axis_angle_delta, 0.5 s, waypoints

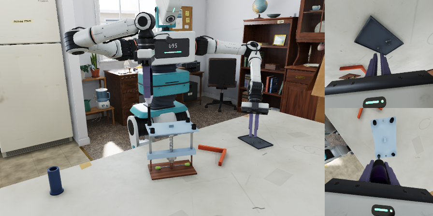R 441 -276 320, 0 0 -100, 85 -52 0, 37. L 480 263 46, 41 -42 -81, 72 69 0, 11. Base. Camera 1287 -646 542, -85 43 -29, 46 89 -2

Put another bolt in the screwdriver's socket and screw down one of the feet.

right position: 0.0 0.0 -0.4; gripper: 2.7
left position: 0.0 0.0 0.0
base: 0.0 0.0 0.0
